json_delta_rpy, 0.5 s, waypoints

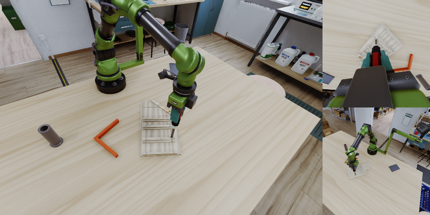R 486 68 171, 0 1 -100, 34 -94 0, 28. Camera 703 -203 584, -50 44 -74, 59 80 8

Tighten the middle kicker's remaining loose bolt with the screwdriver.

{"arm": {"position": {"x": -4.1, "y": 10.3, "z": 3.0}, "rotation": {"roll": -2.9, "pitch": -1.0, "yaw": 0.0}, "grip": 0.00}}
